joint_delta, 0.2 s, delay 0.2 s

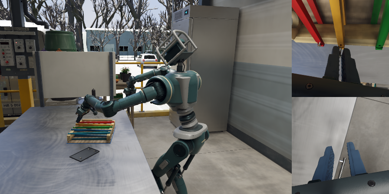R joints 103 21 -118 71 -91 62 65, 637 -156 917, 36 -10 -93, -22 -97 1, 24. L joints 60 44 -59 69 -133 65 -136, 656 376 851, 52 15 -84, -33 94 -4, 6. Torso joints 361. Base. Camera -654 1276 1387, 59 -78 -22, -80 -60 1

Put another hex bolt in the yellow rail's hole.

L498499499498499497501498 B500500500
